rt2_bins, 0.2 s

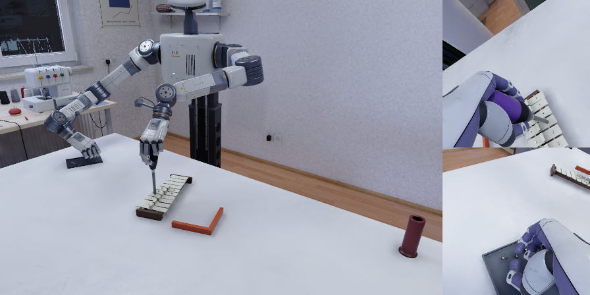R 466 -315 16, -32 0 -95, 0 100 0, 2, tips 17 35 106, 18 59 108, 6 44 74, -10 40 66, -21 39 59. L 677 148 171, -1 1 -100, -100 -4 1, 27, tips 15 -23 124, 24 -65 125, 6 -65 125, -10 -44 56, -22 -42 51. Base. Camera 1510 713 617, -87 -33 -38, -36 93 1

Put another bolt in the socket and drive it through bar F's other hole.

0 128 128 128 128 128 128 251 128 128 128 128 128 128 128 128 128 128 128 128 128 128 128 128 128 129 128 128 120 224 128 128 128 128 128 128 128 128 128 128 128 128 128 128 128 128 128 128
